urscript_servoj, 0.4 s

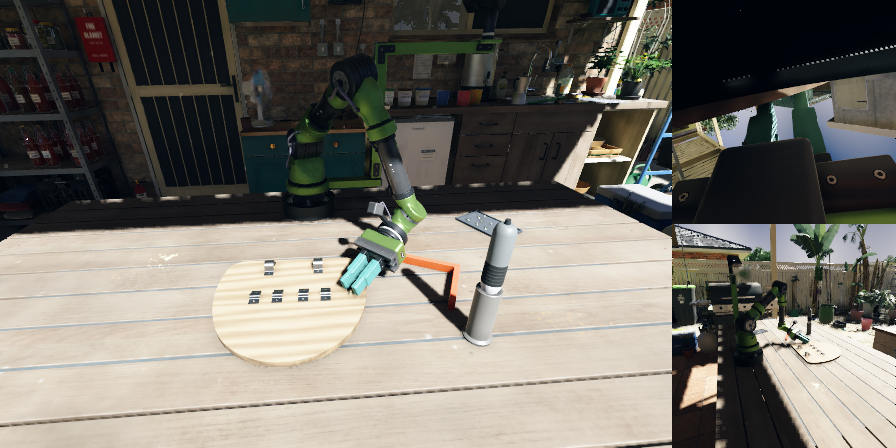R joints -24 50 18 114 -123 96 -48, 423 89 32, 63 -68 -37, 73 68 0, 19. Camera 906 29 422, -88 5 -47, 7 100 -2
servoj([-0.4202, 0.8804, 0.3125, 1.9862, -2.1446, 1.6761, -0.8421])
rq_move(204)

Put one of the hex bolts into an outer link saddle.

rq_move(223)
